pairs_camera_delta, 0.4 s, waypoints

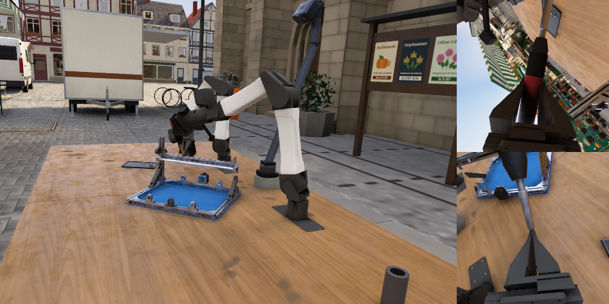R -192 9 1459, 2 77 -64, -100 6 4, 2. L -204 -87 1331, -83 9 55, -31 75 -58, 31. Camera 408, 5 -98 -21

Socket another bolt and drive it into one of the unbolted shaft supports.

R: position x=+0 y=-1 z=+0 rotation rx=+5.9 ry=-0.7 rz=-0.2 grip=-2 | L: position x=+0 y=+0 z=+0 rotation rx=+0.0 ry=-0.1 rz=+0.0 grip=-10
